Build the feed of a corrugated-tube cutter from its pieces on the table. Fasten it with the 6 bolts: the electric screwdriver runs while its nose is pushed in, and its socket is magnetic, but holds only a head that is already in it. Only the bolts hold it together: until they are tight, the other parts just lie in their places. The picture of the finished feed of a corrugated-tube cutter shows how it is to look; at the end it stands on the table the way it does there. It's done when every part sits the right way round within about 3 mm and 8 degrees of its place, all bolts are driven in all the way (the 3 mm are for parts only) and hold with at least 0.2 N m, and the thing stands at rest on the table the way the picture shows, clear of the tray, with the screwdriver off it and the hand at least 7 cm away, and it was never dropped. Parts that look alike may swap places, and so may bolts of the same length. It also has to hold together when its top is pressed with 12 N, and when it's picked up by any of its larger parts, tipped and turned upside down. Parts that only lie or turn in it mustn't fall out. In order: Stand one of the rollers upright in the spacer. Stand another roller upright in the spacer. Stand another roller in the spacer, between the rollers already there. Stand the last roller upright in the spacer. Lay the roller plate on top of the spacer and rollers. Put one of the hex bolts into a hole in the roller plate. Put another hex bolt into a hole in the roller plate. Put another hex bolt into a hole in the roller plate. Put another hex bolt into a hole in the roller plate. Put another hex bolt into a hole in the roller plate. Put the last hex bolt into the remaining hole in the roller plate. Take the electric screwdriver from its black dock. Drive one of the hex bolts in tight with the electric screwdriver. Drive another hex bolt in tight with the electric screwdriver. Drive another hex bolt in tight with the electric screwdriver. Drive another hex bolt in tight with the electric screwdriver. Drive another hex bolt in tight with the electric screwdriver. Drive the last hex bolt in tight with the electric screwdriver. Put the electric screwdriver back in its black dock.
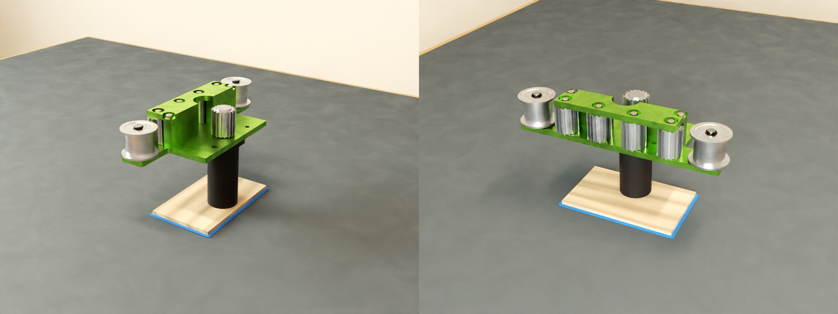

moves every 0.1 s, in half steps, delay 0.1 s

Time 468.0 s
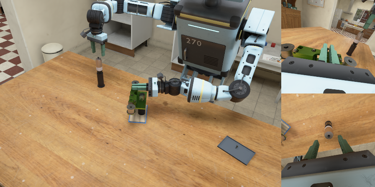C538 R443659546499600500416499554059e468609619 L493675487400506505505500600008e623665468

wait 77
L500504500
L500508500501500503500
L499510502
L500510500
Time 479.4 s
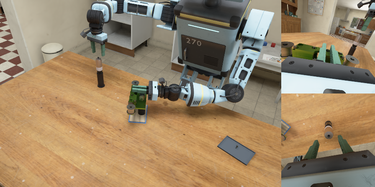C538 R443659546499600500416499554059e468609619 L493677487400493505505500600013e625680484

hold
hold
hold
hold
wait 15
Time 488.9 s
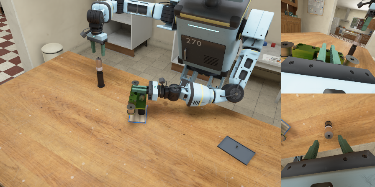C538 R443659546499600500416499554059e468609619 L493677487400494505505500600013e625679483

L501484491495500497500
L502480482490500494500
L505476473485502490500e498430421
L510476461481502488505
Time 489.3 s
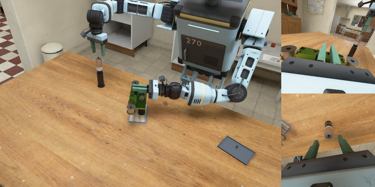C538 R443659546499600500416499554059e468609619 L494673484400498505505506600013e625670471

L517476451476502485500
L525480445470502481500
L535486437464504478500
L546492435463506476500
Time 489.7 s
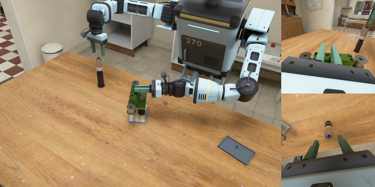C538 R443659546499600500416499554059e468609619 L497669475401509506507521597018e627653457

L555494431461508475500
L564498432460510473503
L573502430459512472500
L579508431457516471504
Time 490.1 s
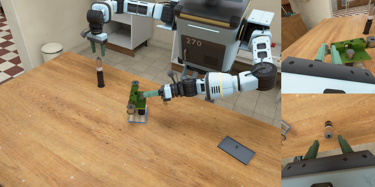C538 R443659546499600500416499554059e468609619 L511668459405531505521549585021e635619445

L583514436457518471500
L585516440460520470500
L586518446462524471500
L587520448462526471500
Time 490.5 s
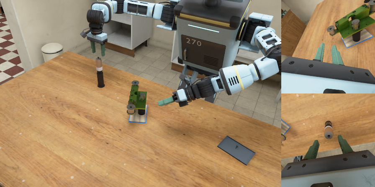C538 R443659546499600500416499554059e468609619 L530671445415552505543565562023e644601445

L591526453463528469500
L592528456465528469500
L592530459467530470500
L593530462469534471500
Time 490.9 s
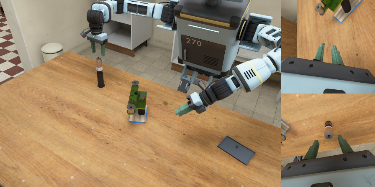C538 R443659546499600500416499554059e468609619 L550676434429570504567566532023e651592446

L597532462472536470500
L598532465473536471500e550510499
L601536467474536470500e559528497
Re499496497 L602538470477538469500e559536497
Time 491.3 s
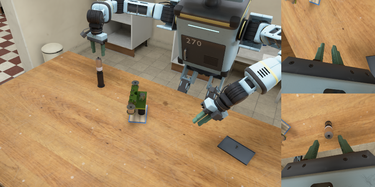C538 R443659546499600500416499554059e468609619 L571682427447584504584553498023e662594446

L602540477479540470500e557540500
L596536480480540471500e553540503
Re499500497 L596546487483538470500e548550502
R500498500 L587538489487538473500e543544506
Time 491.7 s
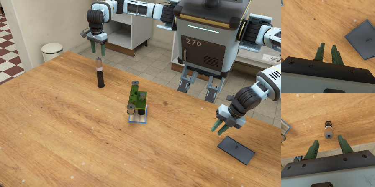C538 R443659546499600500416499554059e467610619 L591691422465594503589534469023e672601446

L584540494490536475500e535538508
Re499504497 L577548501492534476500e529538507
L567544507493530477500e525534506
L556540512496526481500
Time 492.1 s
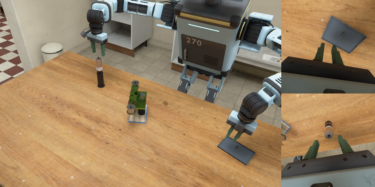C538 R443659546499600500416499554059e468608619 L609699421484599501581514444023e680610448

L541532510495522485500
L534532510499518487500
L524526511499514490500
L516520508499508494500
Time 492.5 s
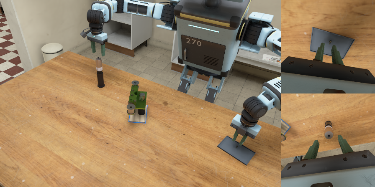C538 R443659546499600500416499554059e468608619 L620708423497600500570502429023e682614448

L508514505499504497500
L502508501
L500504500
hold
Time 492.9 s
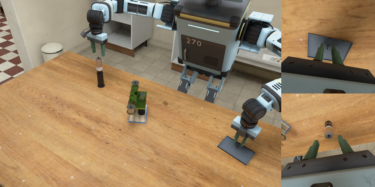C538 R443659546499600500416499554059e468608619 L621710424500600500568500427023e682615448

hold
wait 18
L500502500500500500495
L501506498
L501512498501500498496
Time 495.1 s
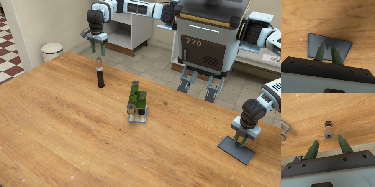C538 R443659546499600500416499554059e468608619 L621711424499600500568500427018e682615448

L501516498
L501516498
L501514498
L500512500e502512501
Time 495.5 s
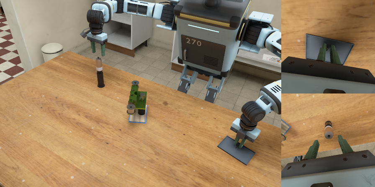C538 R443659546499600500416499554059e468608619 L622714423500600501568500427014e681617448

L502508501
L502504501
hold
hold
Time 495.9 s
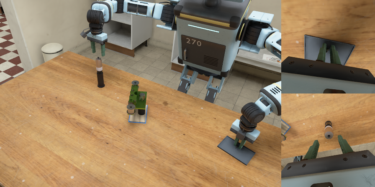C538 R443659546499600500416499554059e468608619 L622715424500600500568500427014e681618448

L500502500500500500486
hold
hold
hold
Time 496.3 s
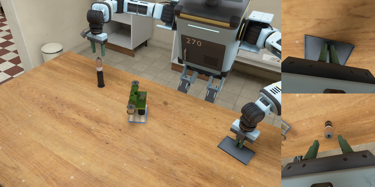C538 R443659546499600500416499554059e468608619 L622715424500600500568500427008e681618448

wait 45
L500500500
L499496502
L494490501
L488482504501494503500
L480476509504490505500
